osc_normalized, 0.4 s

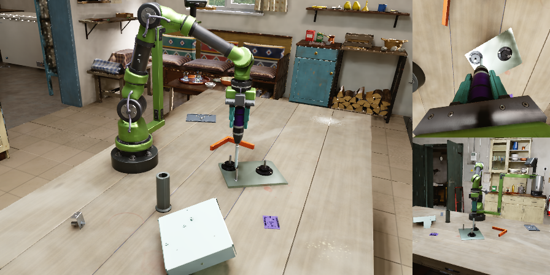R 352 114 945, 1 0 -100, 96 28 1, 37. Camera 668 -895 1361, -36 84 -41, 91 41 4

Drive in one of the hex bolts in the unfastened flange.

[0.005, 0.001, -0.031, 0.000, 0.000, 0.000, 0.42]
